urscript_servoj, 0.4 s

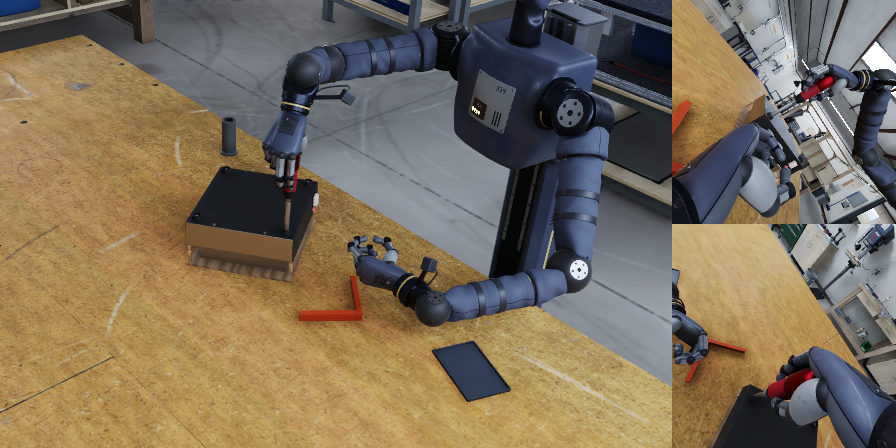R joints 86 15 -65 69 69 -81 11, 652 -18 253, -7 -10 -99, 77 62 -11, 22, tips 15 31 124, 23 67 125, 6 68 125, -10 43 56, -22 42 51. L joints 26 32 -31 75 140 -64 -2, 519 96 132, -45 -88 17, -89 46 0, 3, tips 18 -34 106, 18 -60 108, 6 -43 74, -10 -40 66, -21 -39 60. Torso joints 631. Base. Camera 1475 1273 1152, -49 -67 -55, -83 56 6
servoj([1.4927, 0.2581, -1.1286, 1.2045, 1.2066, -1.4097, 0.1839]) # right
rq_move(197) # right
set_thumb([0.015, 0.031, 0.124]) # right
set_index([0.023, 0.067, 0.125]) # right
set_middle([0.006, 0.068, 0.125]) # right
set_ring([-0.010, 0.043, 0.056]) # right
set_little([-0.022, 0.042, 0.051]) # right
servoj([0.4591, 0.5513, -0.5453, 1.3078, 2.4390, -1.1106, -0.0425]) # left
rq_move(248) # left
set_thumb([0.018, -0.034, 0.106]) # left
set_index([0.018, -0.060, 0.108]) # left
set_middle([0.006, -0.043, 0.074]) # left
set_ring([-0.010, -0.040, 0.066]) # left
set_little([-0.021, -0.039, 0.060]) # left
set_torso([0.631])
set_base([0.000, 0.000, 0.0000])

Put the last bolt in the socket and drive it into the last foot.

servoj([1.5138, 0.2226, -1.1399, 1.1449, 1.2131, -1.4403, 0.1611]) # right
rq_move(237) # right
set_thumb([0.017, 0.048, 0.118]) # right
set_index([0.021, 0.053, 0.120]) # right
set_middle([0.006, 0.054, 0.121]) # right
set_little([-0.021, 0.041, 0.052]) # right
servoj([0.4582, 0.5522, -0.5457, 1.3117, 2.4382, -1.1080, -0.0415]) # left
set_little([-0.021, -0.039, 0.059]) # left
